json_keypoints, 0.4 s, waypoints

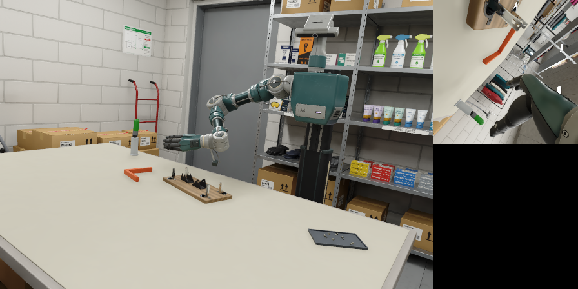R 403 -489 133, -18 -98 -7, 98 -17 -14, 96, tips 15 -13 123, 21 104 125, 4 106 126, -12 107 121, -28 104 102. Base. Camera 1517 568 420, -79 -58 -18, -60 79 9
{"arm": {"points": [424.8, -371.6, 142.1, 346.9, -479.8, 141.4, 460.1, -499.0, 125.1], "thumb": [15.5, -12.5, 122.9], "index": [20.8, 103.9, 124.8], "middle": [4.3, 106.0, 125.7], "ring": [-12.2, 107.1, 121.4], "little": [-28.2, 104.5, 102.2]}, "base": [0.0, 0.0, 0.000]}

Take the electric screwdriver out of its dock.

{"arm": {"points": [424.8, -371.4, 142.2, 346.9, -479.5, 141.4, 460.2, -498.8, 125.2], "thumb": [15.8, -12.1, 123.0], "index": [21.0, 106.0, 124.0], "middle": [4.4, 106.2, 125.7], "ring": [-12.2, 107.2, 121.3], "little": [-28.3, 104.8, 102.2]}, "base": [-15.6, -91.7, 0.000]}
